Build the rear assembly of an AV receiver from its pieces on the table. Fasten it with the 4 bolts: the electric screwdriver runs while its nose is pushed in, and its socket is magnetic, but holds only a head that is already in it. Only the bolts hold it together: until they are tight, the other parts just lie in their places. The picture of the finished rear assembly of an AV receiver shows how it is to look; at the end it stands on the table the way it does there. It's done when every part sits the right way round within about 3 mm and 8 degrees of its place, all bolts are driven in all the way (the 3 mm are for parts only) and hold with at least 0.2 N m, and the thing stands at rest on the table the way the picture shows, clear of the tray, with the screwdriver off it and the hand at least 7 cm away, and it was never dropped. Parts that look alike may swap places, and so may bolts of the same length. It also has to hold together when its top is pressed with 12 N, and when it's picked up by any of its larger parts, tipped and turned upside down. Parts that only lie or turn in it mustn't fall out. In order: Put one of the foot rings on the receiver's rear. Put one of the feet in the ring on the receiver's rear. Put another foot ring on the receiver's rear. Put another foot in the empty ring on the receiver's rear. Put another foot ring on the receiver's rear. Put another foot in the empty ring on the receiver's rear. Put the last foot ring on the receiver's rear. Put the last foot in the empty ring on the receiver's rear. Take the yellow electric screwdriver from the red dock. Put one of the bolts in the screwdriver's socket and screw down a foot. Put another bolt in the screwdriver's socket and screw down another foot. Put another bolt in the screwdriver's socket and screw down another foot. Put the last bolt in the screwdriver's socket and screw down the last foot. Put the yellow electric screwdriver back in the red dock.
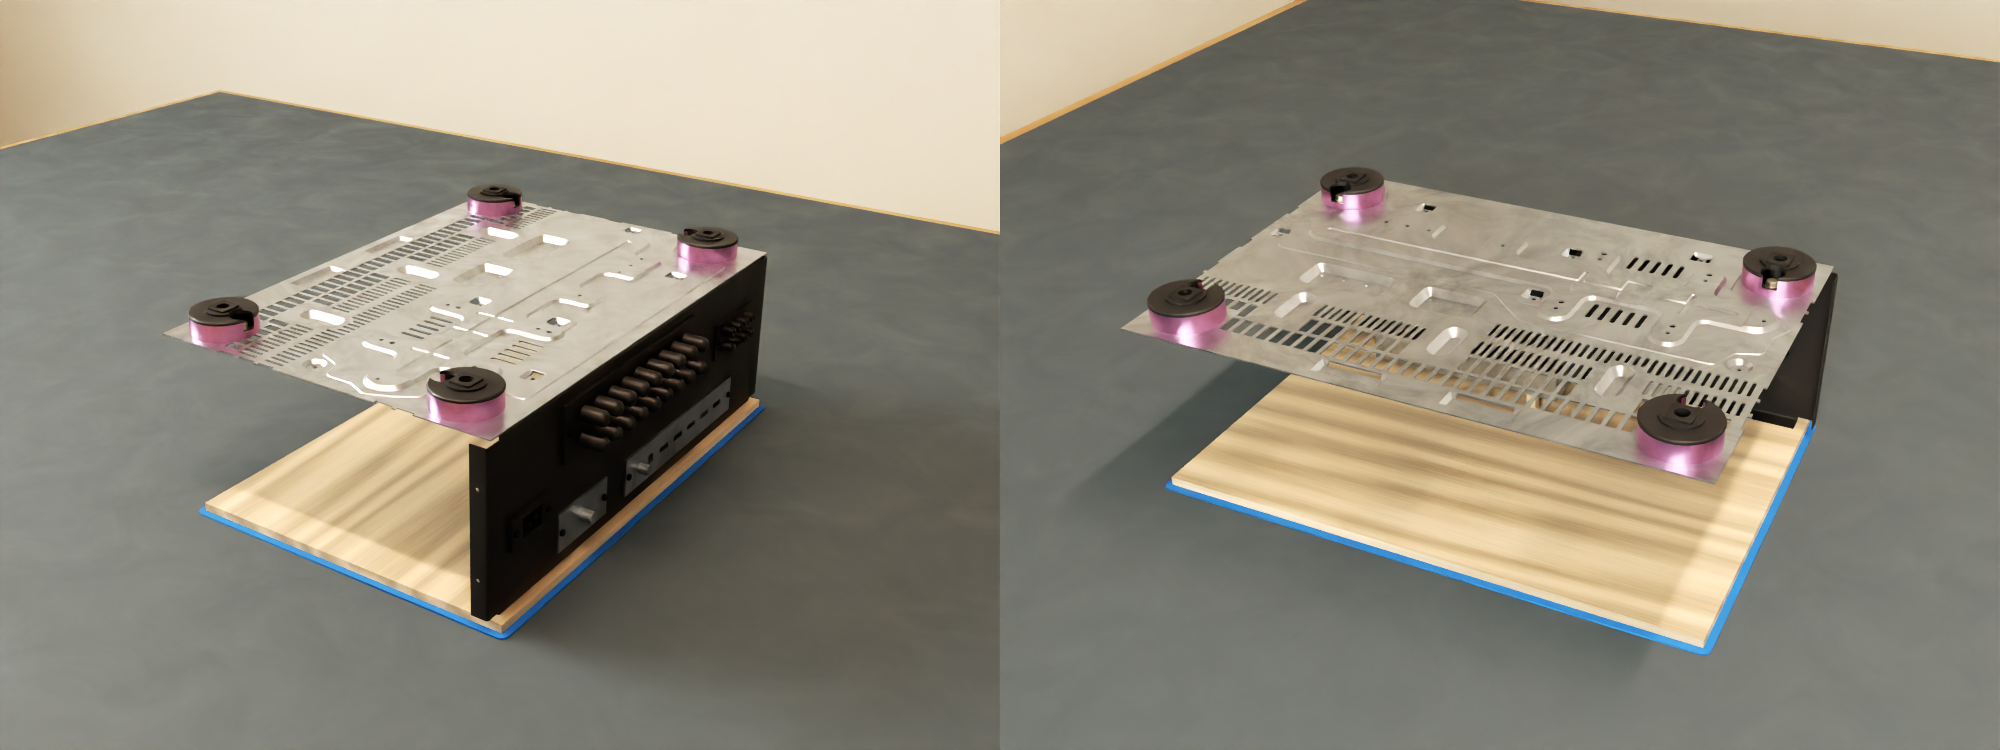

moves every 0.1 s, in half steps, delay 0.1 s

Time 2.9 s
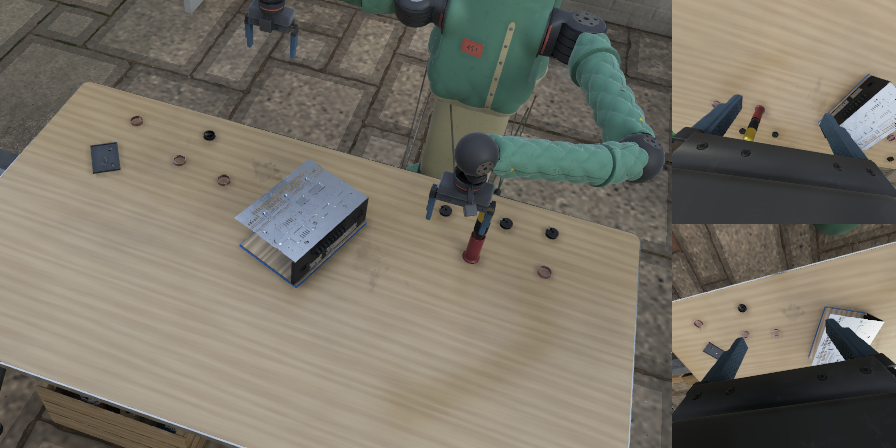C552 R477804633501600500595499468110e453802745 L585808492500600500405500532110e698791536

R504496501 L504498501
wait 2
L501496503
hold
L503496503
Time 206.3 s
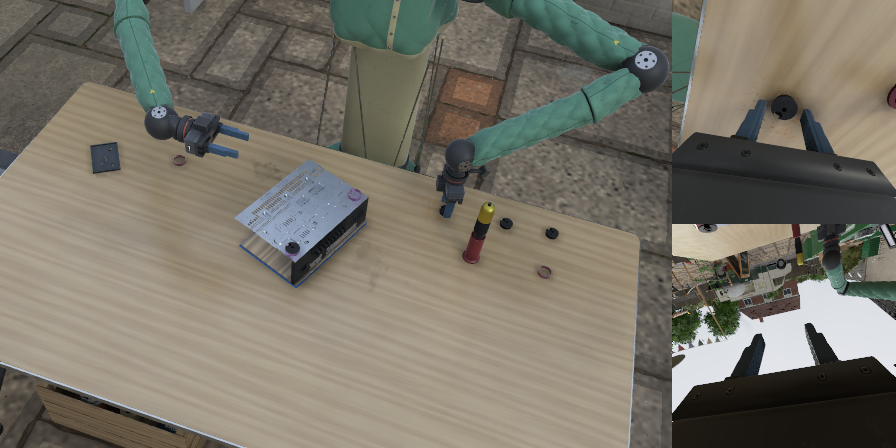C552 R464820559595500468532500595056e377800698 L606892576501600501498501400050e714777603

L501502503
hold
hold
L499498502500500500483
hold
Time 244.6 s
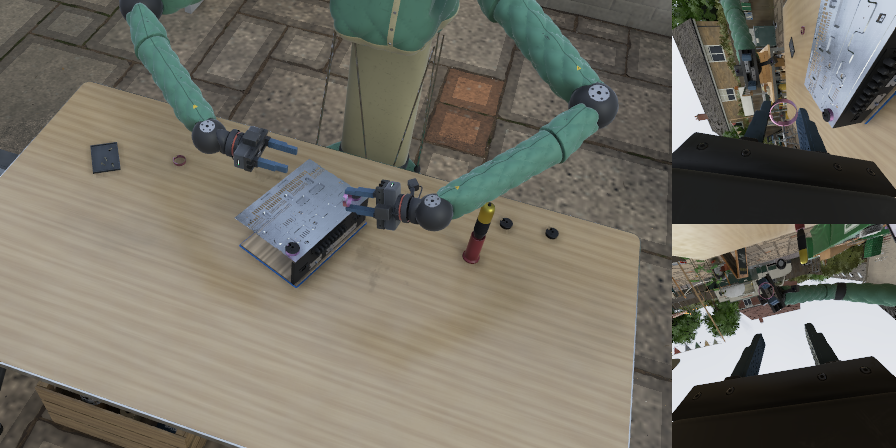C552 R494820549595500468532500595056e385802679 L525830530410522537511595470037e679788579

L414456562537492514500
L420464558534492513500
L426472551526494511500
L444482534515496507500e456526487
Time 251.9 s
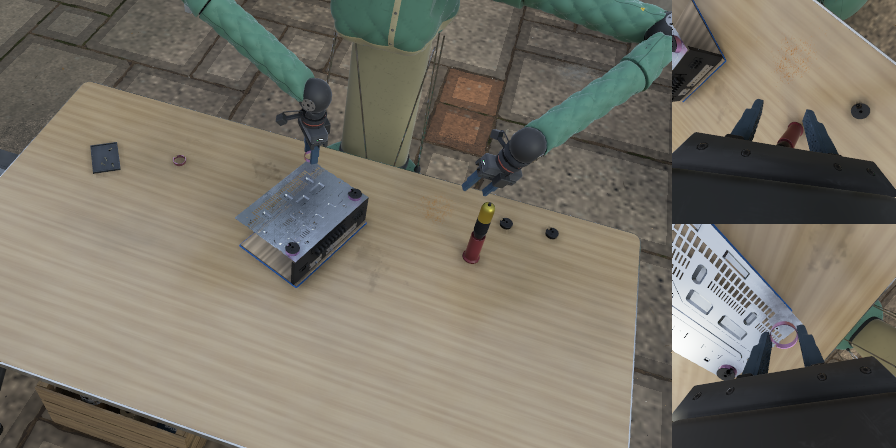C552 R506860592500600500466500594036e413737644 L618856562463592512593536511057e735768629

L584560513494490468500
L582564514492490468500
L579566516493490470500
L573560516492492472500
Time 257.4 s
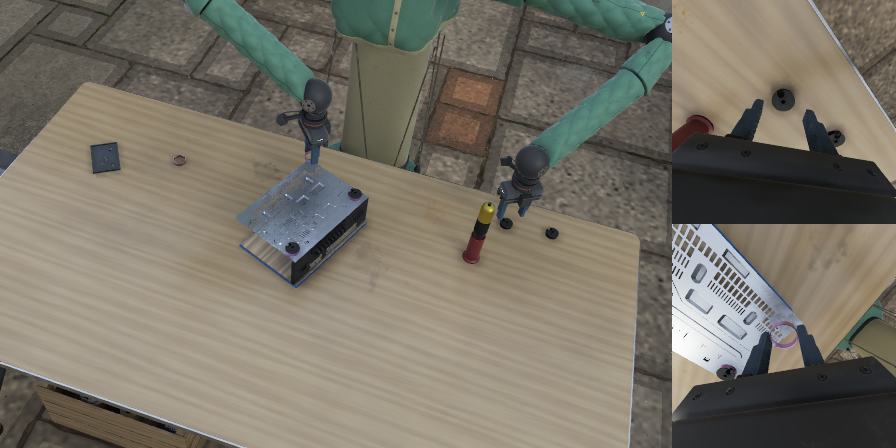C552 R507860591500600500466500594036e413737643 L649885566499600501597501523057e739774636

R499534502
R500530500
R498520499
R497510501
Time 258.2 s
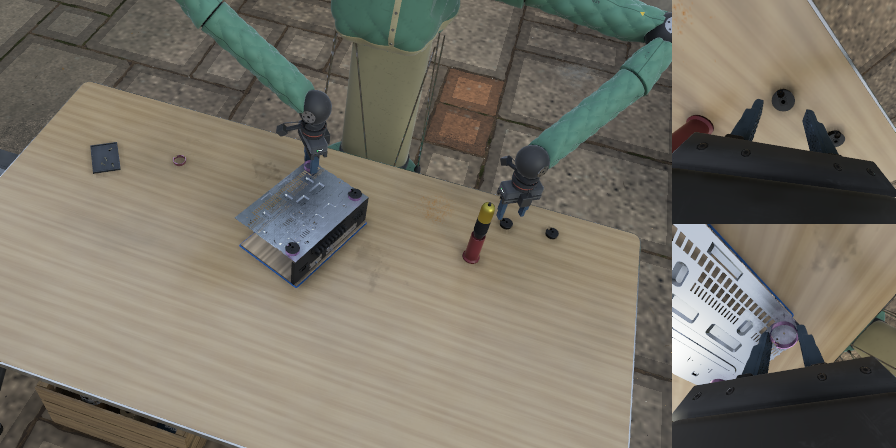C552 R507868591499600501466499594036e414743640 L649885566499600501597501523057e739774636

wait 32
R499498502498500499520 L499502502
L499516502499498497500e490508480
Re507504492 L499528502497498497493
L499530502e485506474
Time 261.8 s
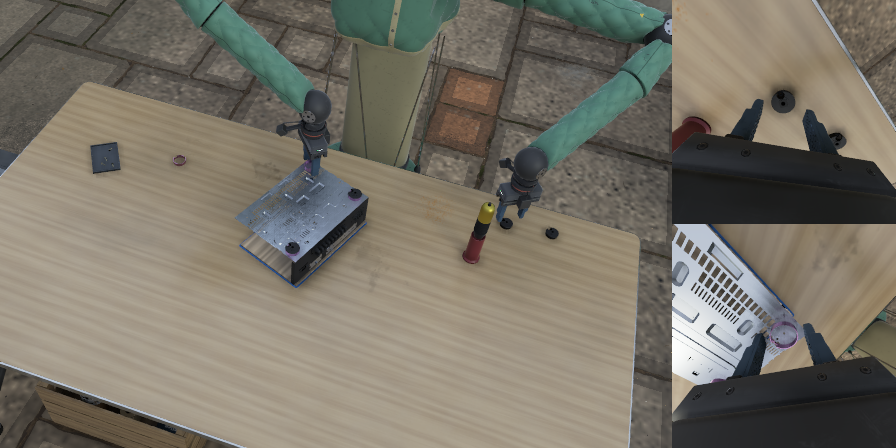C552 R507869591500600501466499594056e414743641 L649888566500600501597500523057e738774636

R499496502e508502490 L499524502
L501518504e489508482
L497502501
L499502504
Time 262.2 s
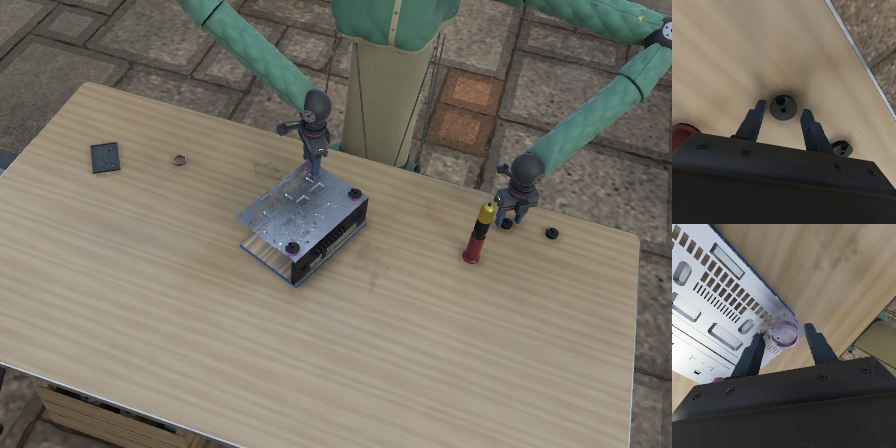C552 R507869591500600500466499594056e414742641 L649893566500600500597500524050e737774633

hold
hold
L499496502500500500483
hold
hold
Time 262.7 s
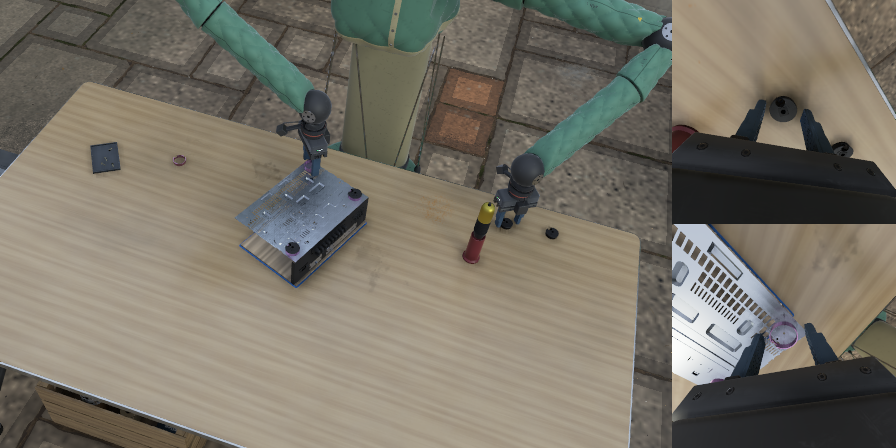C552 R507869591500600501466499594056e414743641 L649893566500600500597500523050e737775633

hold
hold
L499498504500500500494
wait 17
R499492502 L499492502
R497472503 L499472502
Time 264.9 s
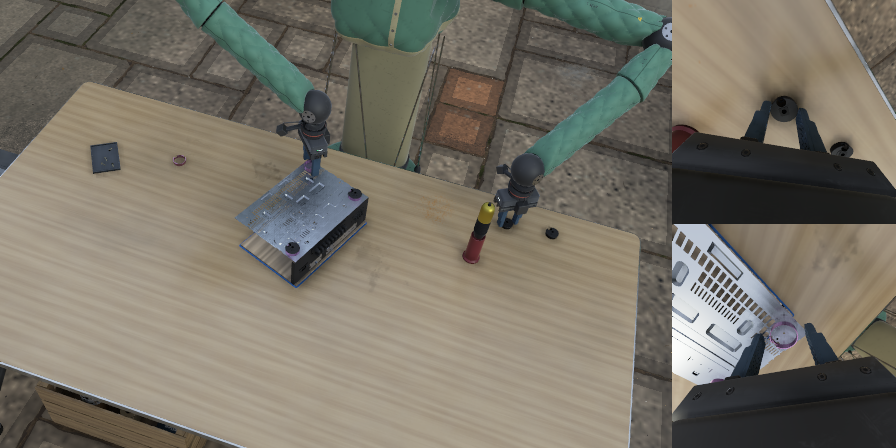C552 R507868591500600501466499594056e414743641 L649893566500600500597500523036e737775633

R485456506501502498500 L491450503500506500500
R455450515501508498500 L464434507500522500500
R425450524500512500500 L437426511500540500500
R407456526500514500500e426516579 L423432517501552498500
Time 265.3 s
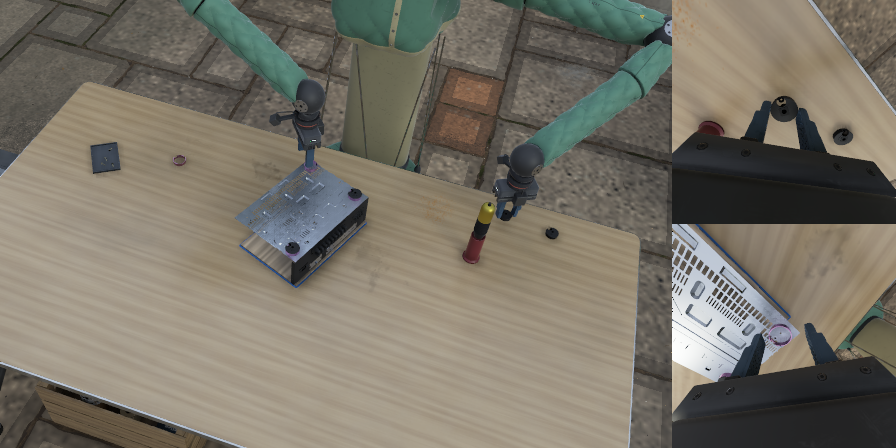C552 R500860593500600501470499595056e409739647 L644882567500600500599500512036e738775635

R401462524500516500500 L419436515500556500500e472492451
R398470529502516501500 L415436516500558500500
R404474529502516501500e443514582 L419438515500558500500
R402478529500516500500e436538591 L419436515500558500500
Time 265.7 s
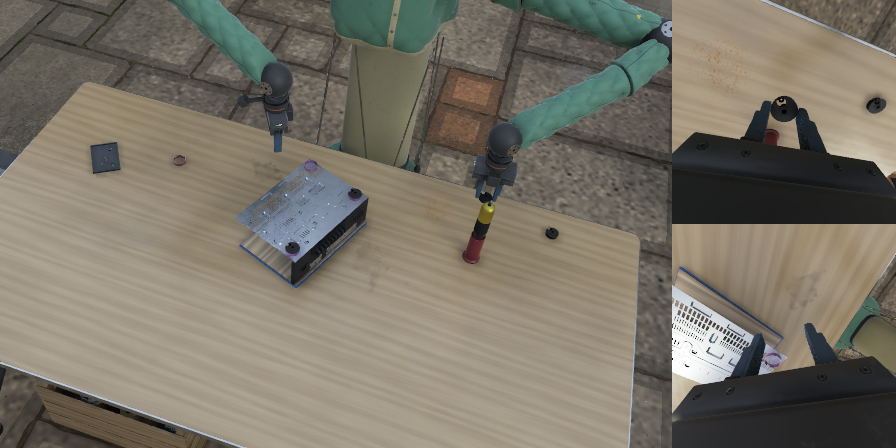C552 R479852598501600501481499598056e393740667 L626869570501600499595499470036e734773627

R399486532499516502500 L419440515502558501500
R396494533499516502500 L415446516502558501500
R397502531500516500500 L413452515500558500500
R398512527500516500500e460554584 L410466519500558500500
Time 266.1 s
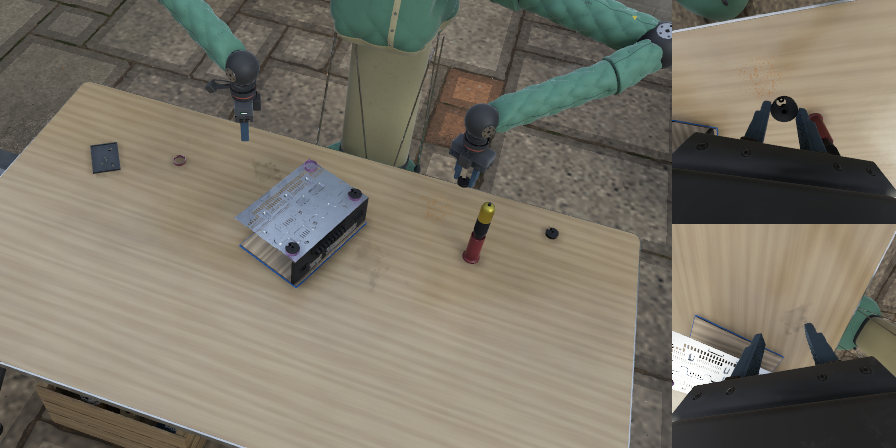C552 R458850605500600501493499600056e380746689 L609857573500600500574500433036e725767615

R396520527500518500500 L403476521500560500500
R398534527500518500500 L398488521500558500500
R408544524499518502500 L399496519500556500500
R418556524499518502500e486548544 L399498517500558500500e402486421
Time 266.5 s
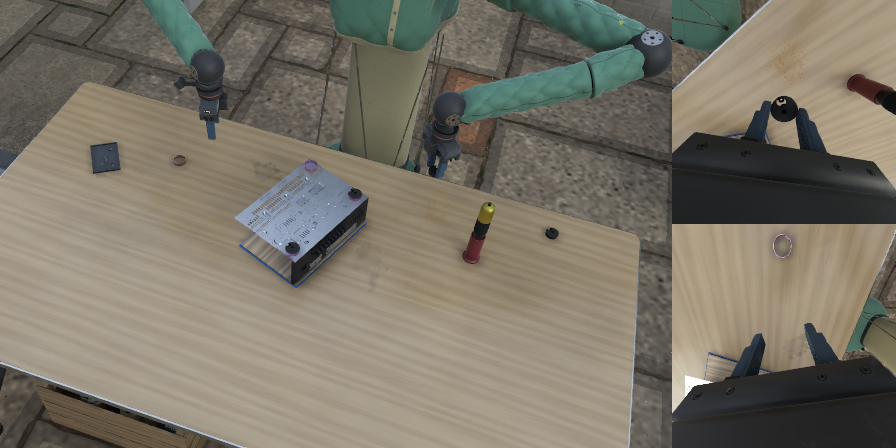C552 R436856610501600501506499600056e373755708 L588853577501600500537499407036e710763599

R425562522499516502500 L401498518501558503500
R427568522500516500500 L399496519501558503500e394488431
R432570520499516502500 L399494519500556500500
R437572519499516502500 L399496519500556500500
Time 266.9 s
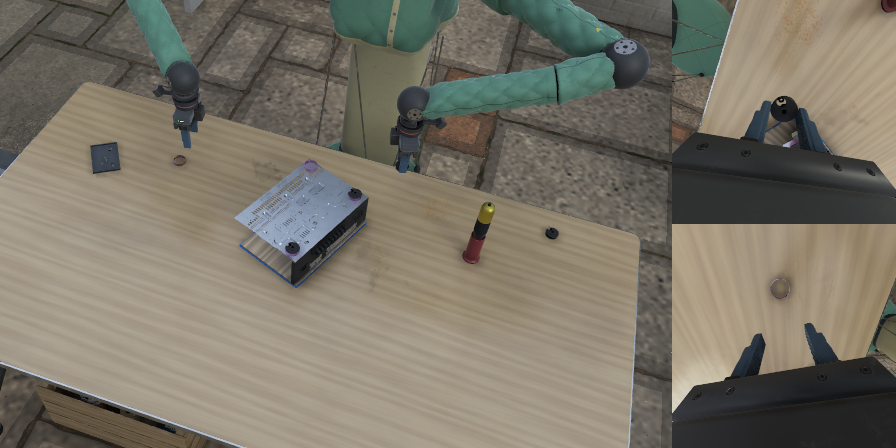C552 R419871614501600501519499598056e370764719 L566852581500600500494500400036e689760584

R447568514499512502500 L399498519499558502500e387498446
R472552508e502524488 L401498518499558502500
R492536504500502500500 L399498517499558502500e384498457
R501516503e503516484 L401498518500558500500
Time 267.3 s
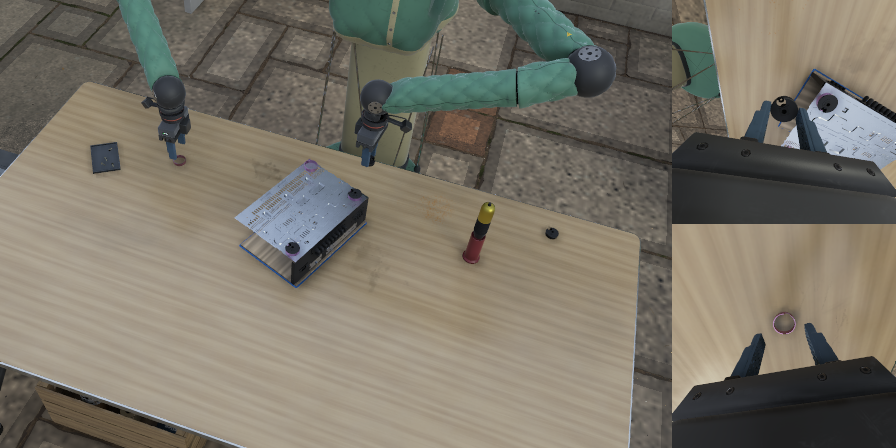C552 R410886617500600501525499597056e369769721 L543853585501600500452500412036e665758572

L402488516499558502500e387494471
L405498519502558501500
L404492517499556502500
L406506522500556500500
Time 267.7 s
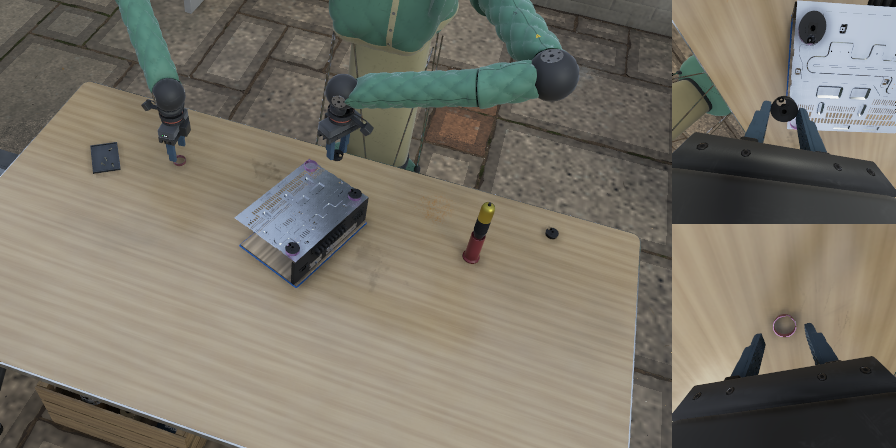C552 R409886617501600501526499597056e369770721 L521852588500600500420500440036e642757566

L416508519499550502500e403514489
Re501508490 L453520510499528502500
R504496501 L484526505499510502500e470522496
Re501510490 L503518503
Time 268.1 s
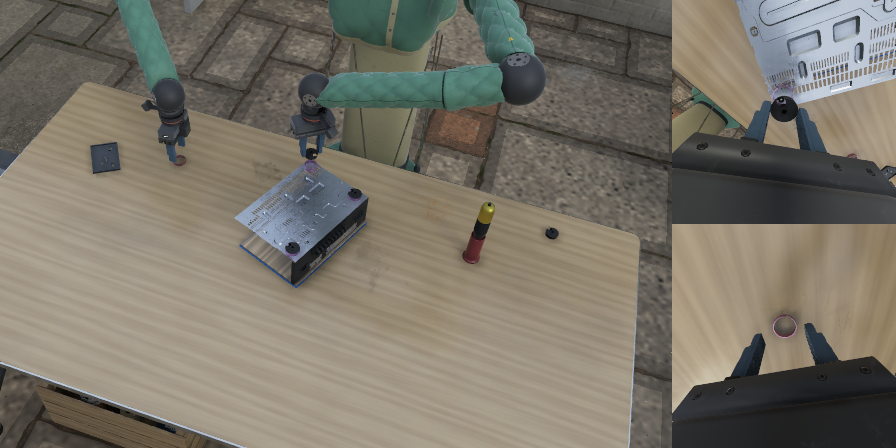C552 R409887617501600501526499597056e369770720 L507856590500600500406500466036e624759564

hold
hold
L500492500500500500500
hold
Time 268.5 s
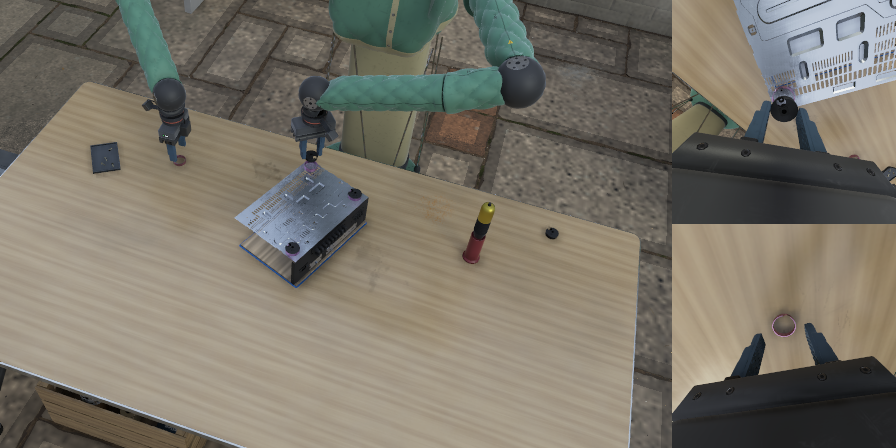C552 R410886617501600501526499597056e369771721 L507857590499600500406499466036e623761564

hold
hold
hold
hold
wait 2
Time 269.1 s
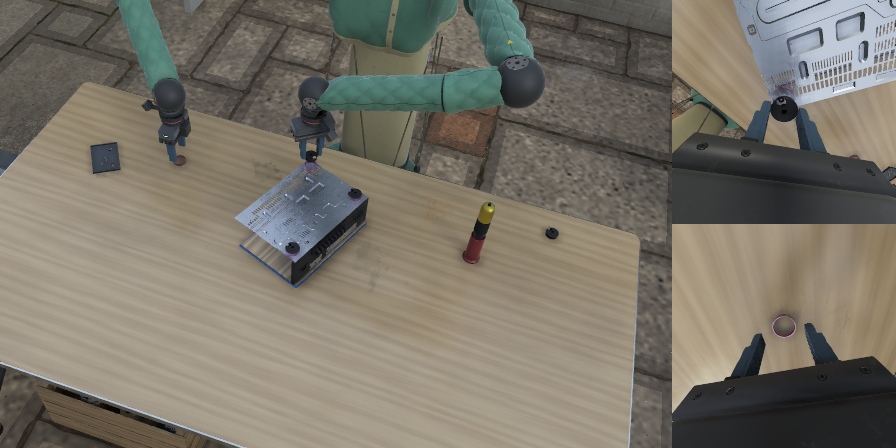C552 R410886617501600501526499597056e369771721 L507857590500600500406500466036e623761564

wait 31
L502506501491500497500
L502516501475500492500
L501522503468500489500
L501522503466500489500e425480503
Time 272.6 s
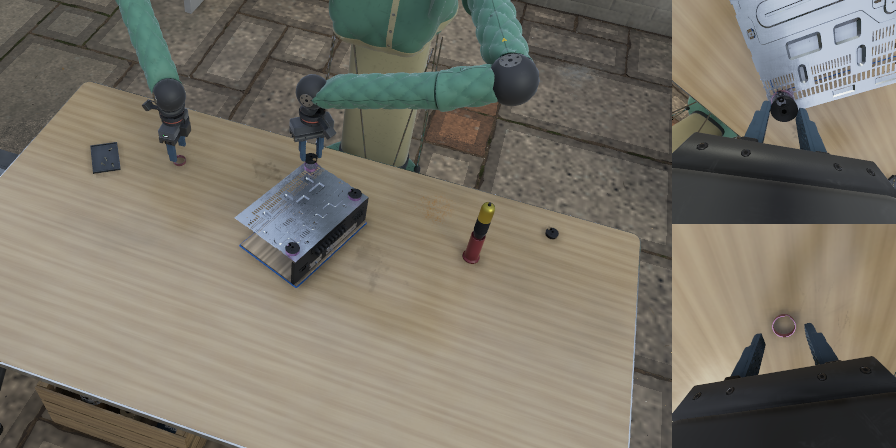C552 R410886617501600501526499597056e369771721 L507860590504599488406499466036e619759564

L504518501477500492500
L504512501491500497500
L505508504500500500500
L502500507506500502500
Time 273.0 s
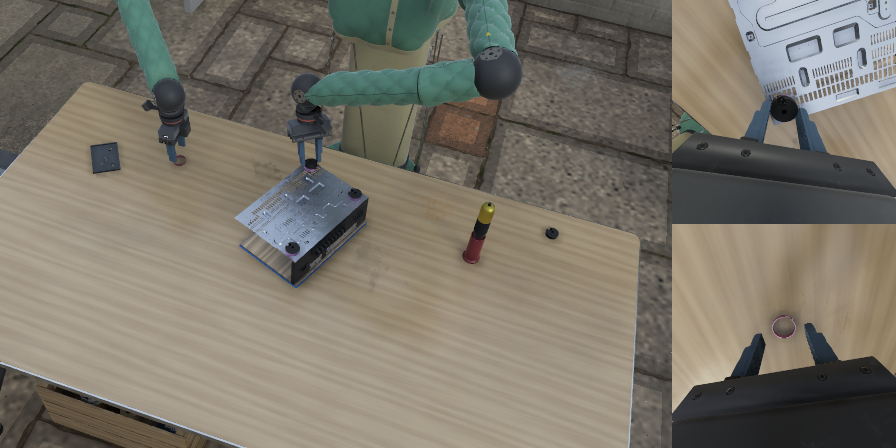C552 R409887617501600501526499597056e369770720 L507864590508597475406499466036e610756564

L502500507515500505500
L501500503522500509500
L503502499528500511500
L503502499528500511500
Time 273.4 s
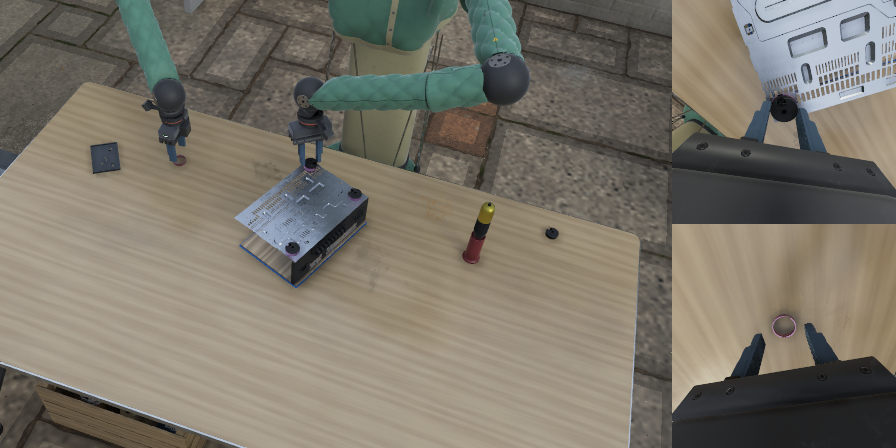C552 R410886617501600501526499597056e369770720 L507865591504599487406499466036e614760564

L503504499520500509500
L502506501509500503500
hold
hold
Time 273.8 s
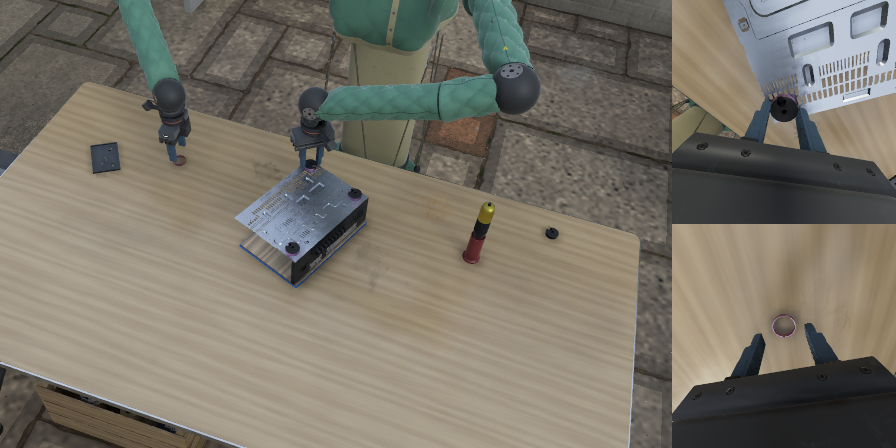C552 R410886617501600501526499597056e369770720 L507866591499600500406499466036e622765563

hold
hold
hold
hold
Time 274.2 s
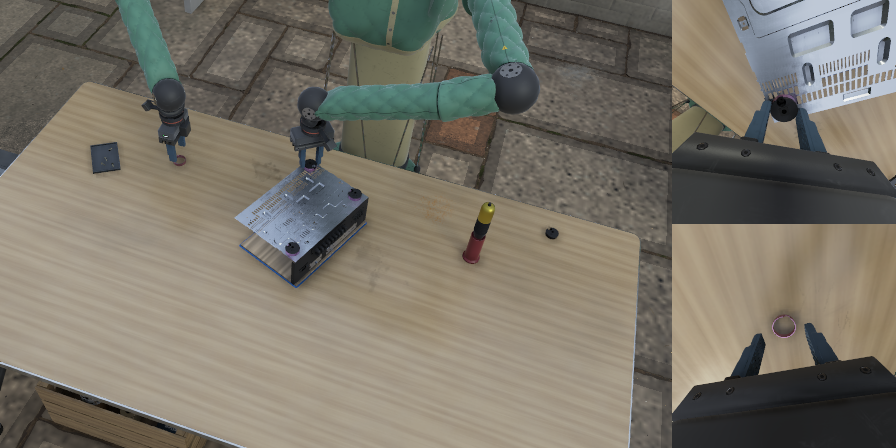C552 R410886617501600501526499597056e369770720 L507866591500600500406500466036e621765563

hold
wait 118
R501496503499500502493 L502498501500500500520
R504510501497502501500
R506526502e502528486
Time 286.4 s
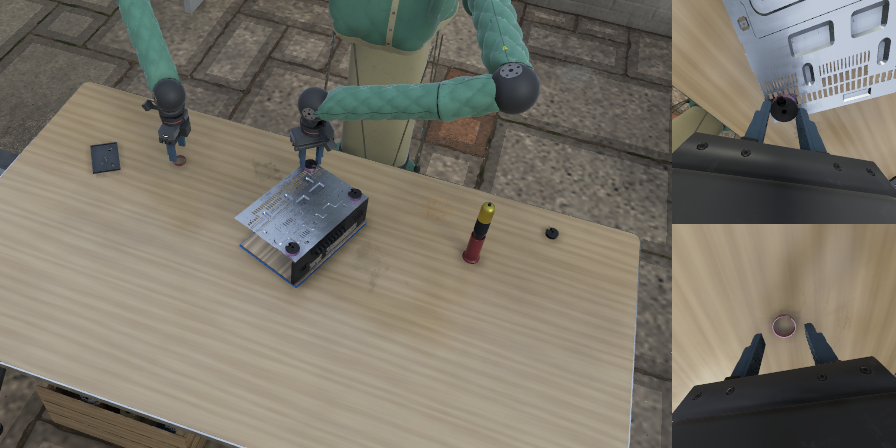C552 R409886617500600501526499597056e369770720 L507866591500600500406500466040e621765563

R506534502498502499500e502542488 Le492504499
R504534501
R501520503
hold
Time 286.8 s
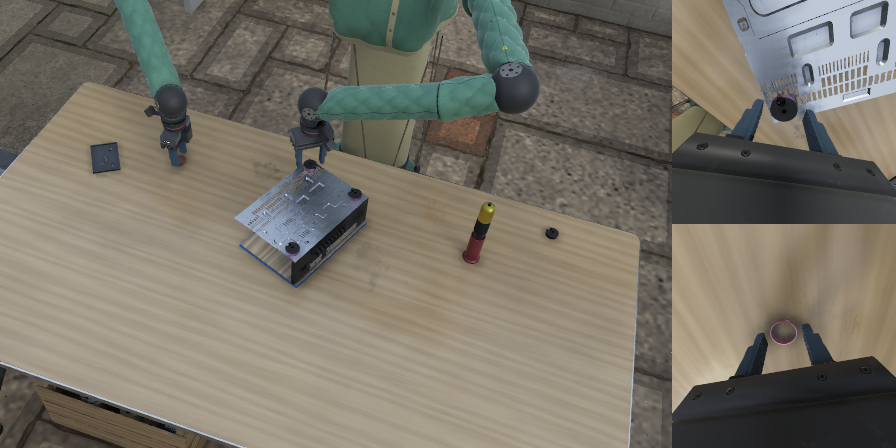C552 R410893617501600500527500596049e369775720 L506866590500600500406500466056e621765563

hold
R504494501499500502484
R502496501
hold
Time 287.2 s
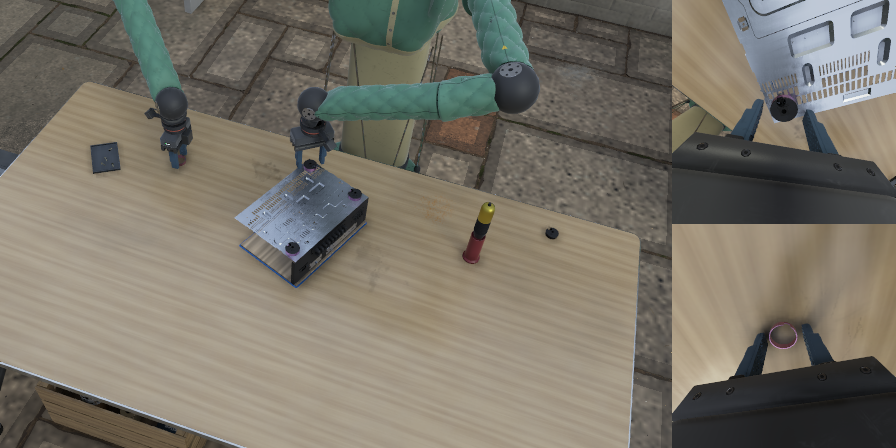C552 R410895617500600500527500596049e370776720 L507866591500600500406500466056e621765563

hold
hold
hold
R504498501500500500496
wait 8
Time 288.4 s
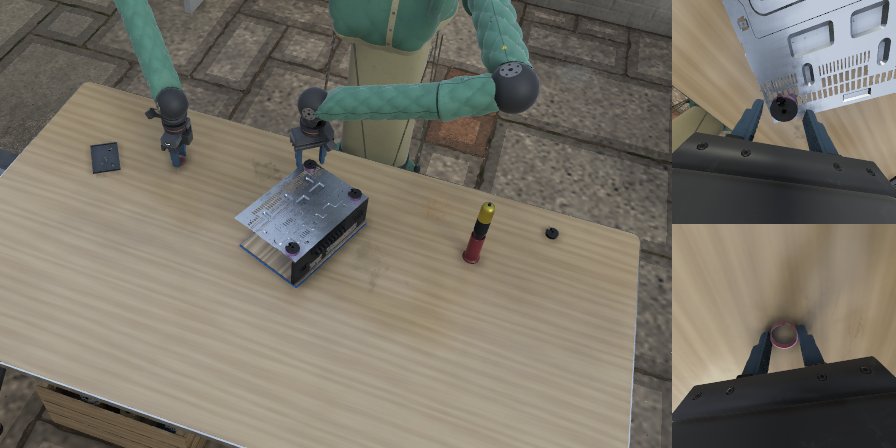C552 R410895617500600499527501596036e370776720 L507866591500600500406500466056e621765563

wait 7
R502492501 L504492501
R502474501 L504474501
R506458496500494500500 L518460497500498500500
R516454482500476500500 L551462492500488500500
R525462468500460500500 L585478486500478500500
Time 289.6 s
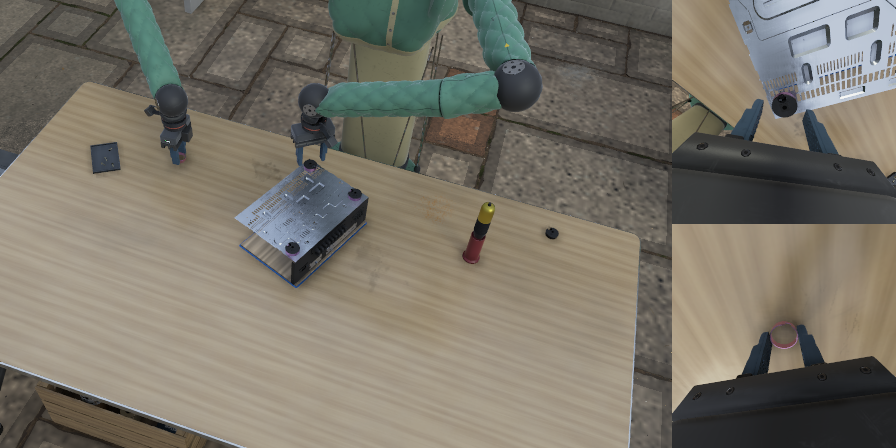C552 R410890616500600499525501597036e369775721 L508862590500600500406500466056e624762564

R533468458502450501500 L601488483500476500500e593494512
R537474453499444502500e511490434 L607494483500474500500
R536478455499442502500 L606498485500474500500
R536476455500442500500 L606498485500474500500
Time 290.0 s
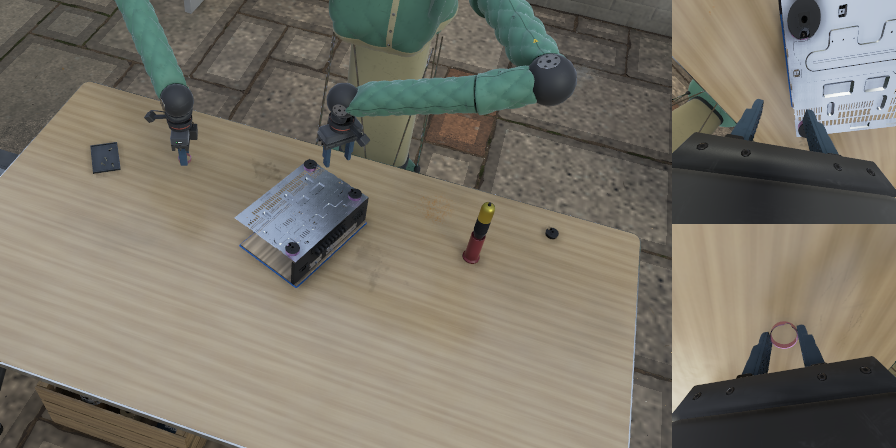C552 R417884608500600500490500599036e371773712 L528859587499600500414499450056e645760566

R537478458500442500500 L607500487501474498500
R537476459498444499500e516492438 L602496485500474500500e594502533
R535476457498442499500 L605496482500474500500
R536476455499442502500 L608496479501474498500
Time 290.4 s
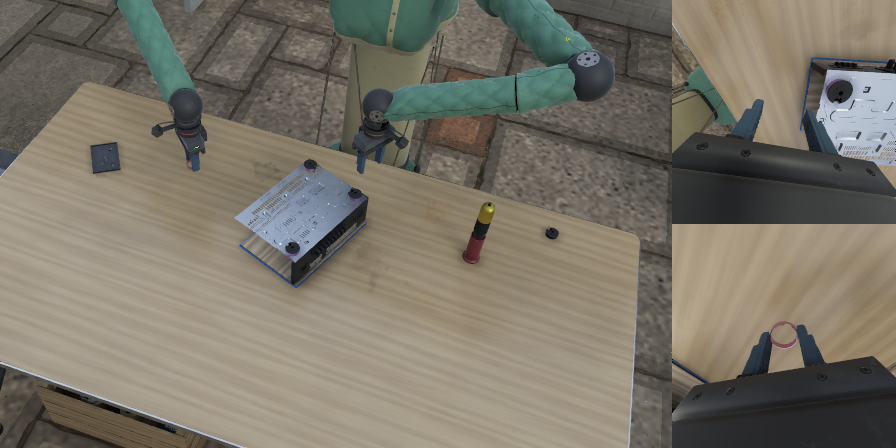C552 R424880598500600499449501586036e373770702 L550859583499600500425499434056e668760573

R537478458499442502500 L606498480501474498500
R538476454500442500500 L604494479500472500500e592504553
R537478453500444500500 L603496481500474500500
R536478455500444500500 L602498483500474500500
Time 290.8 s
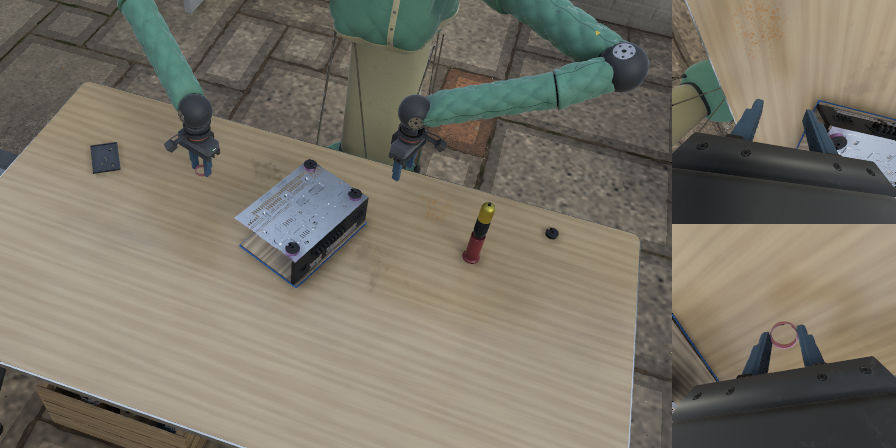C552 R431875588500600499417501556036e377768691 L573858578500600500440500420056e692761585

R536478455500442500500 L604500484501472498500
R536476455498442499500e529494438 L602498485499474497500
R533478458497444501500 L600498485498474499500
R533478458497442501500 L603498481500474500500
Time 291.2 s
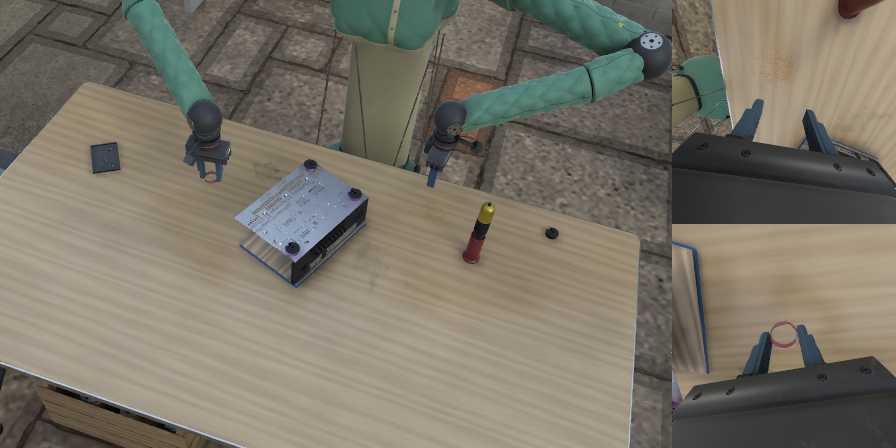C552 R439871578501600500401501516036e381766680 L595858575500600500457500410056e712763600

R535480459500442500500 L607502483501474498500
R533478456500442500500 L605504482501474498500
R533476456500442500500 L605510482500474500500
R533478458500444500500e535496446 L602514483498474499500
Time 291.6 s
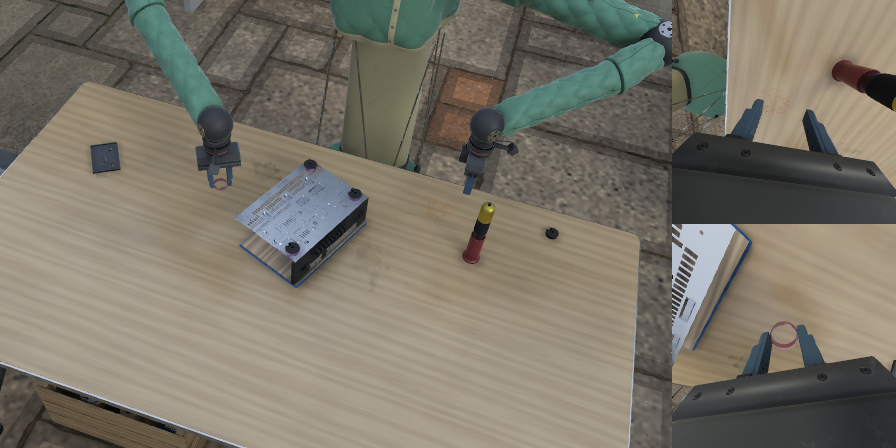C552 R447867568501600499404500472036e386765670 L618859570500600500475500403056e728767619

R535478459500444500500 L602518485499472497500
R533478458500444500500 L597522486501474498500
R534476454498442499500 L596526483500474500500
R531482456498442499500 L594530485498474499500
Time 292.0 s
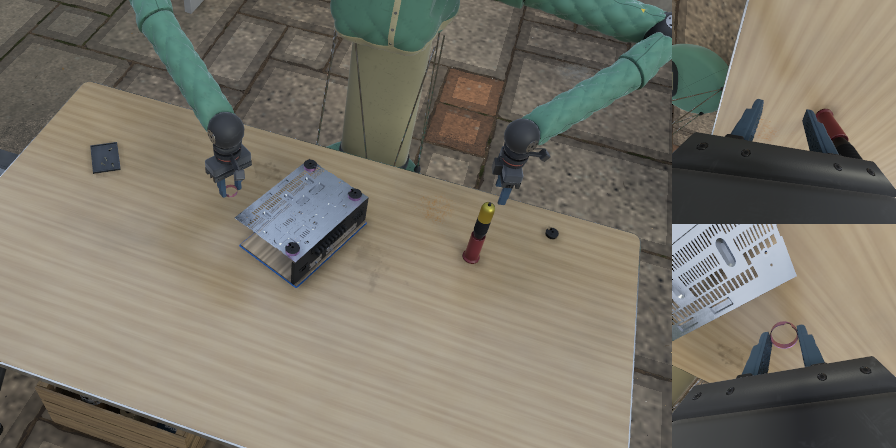C552 R454862558501600500424501435036e393763661 L640864566500600500495500400056e739773636

R533480458500442500500 L593532486498474499500
R532480460500444500500e542502449 L593534486500474500500
R530480459498444499500 L595536485501474498500
R526488465498450499500 L593534486501474498500
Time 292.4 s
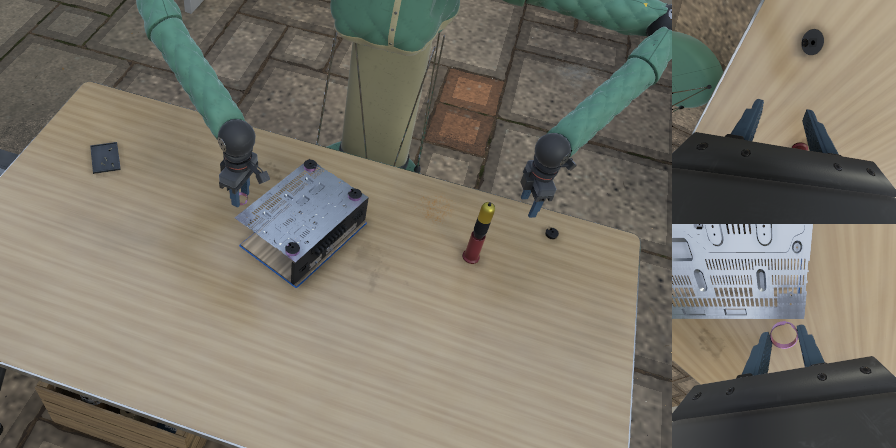C552 R462859548501600500459501409036e399763652 L661872563500600500515500401056e744775649

R516504476500470500500 L589534487498474499500
R505520491500490500500 L573534488498478499500
R500514500 L542532493
L513528500501496498500
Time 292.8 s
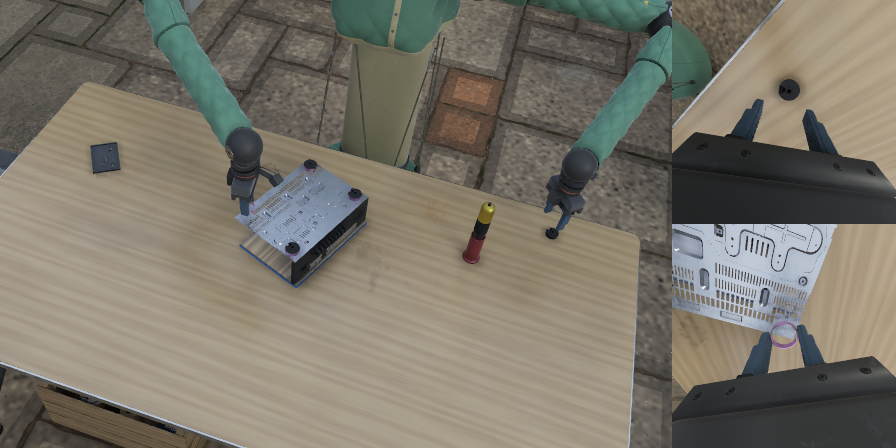C552 R466859542501600500482500402036e404765647 L680880559500600500533500406056e747777655

L501516503
hold
hold
hold
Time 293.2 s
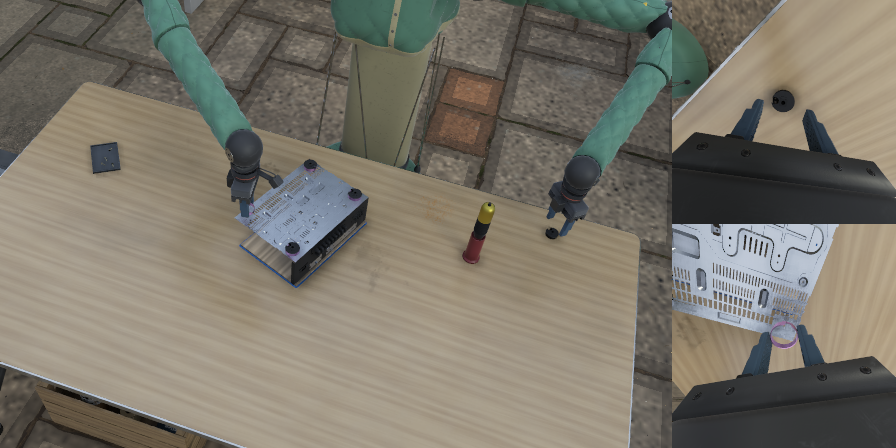C552 R466860542502600500482500402036e404765647 L682885559501600501535501406056e746777654

hold
L497496501
hold
hold
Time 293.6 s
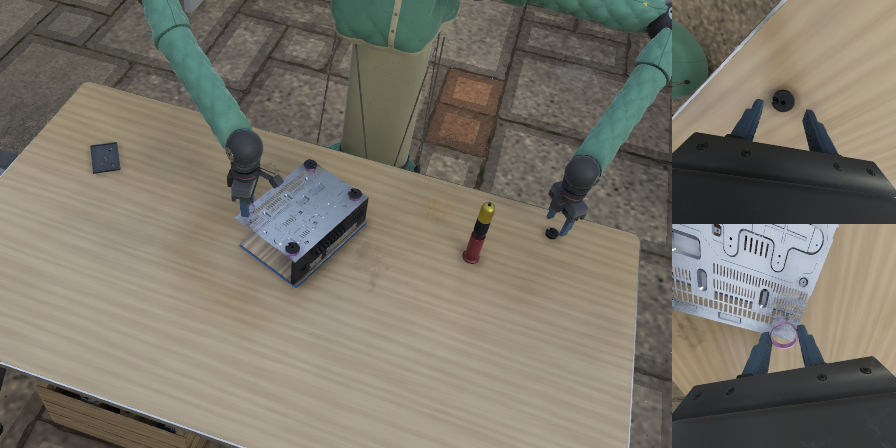C552 R466860542502600500482500402036e404765647 L682885559501600501535500406056e746777654

hold
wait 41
R497506503499498502500
R497522503501498503500
R497532503
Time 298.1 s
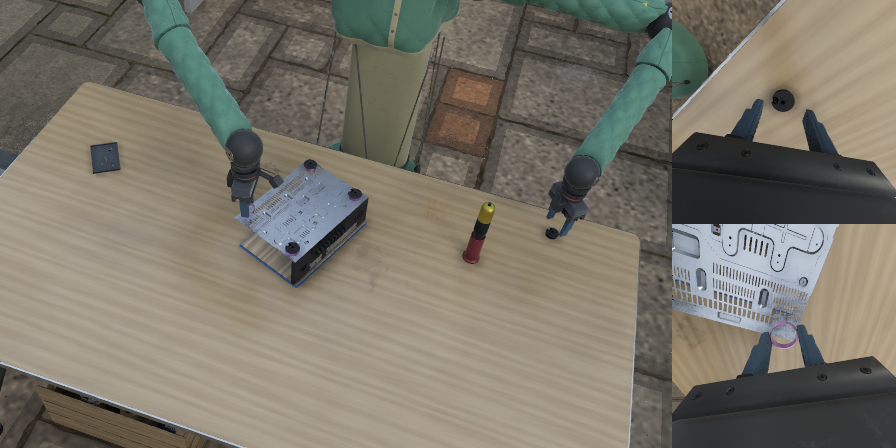C552 R466861542501600500482500402036e404766647 L682885559501600501535500406056e746777654

R497530503501500503500
R497520503
R499512504
R499504504
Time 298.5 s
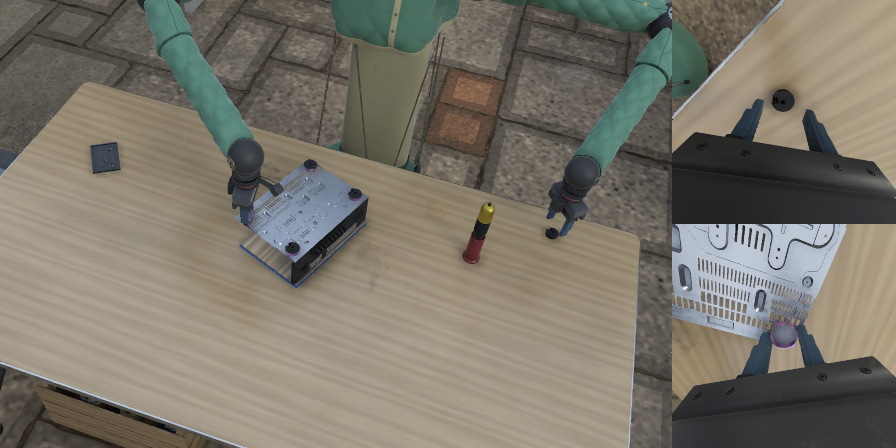C552 R465867542499600501483501402036e405769645 L681885559501600501535500406056e746777654

hold
hold
R497498501
hold
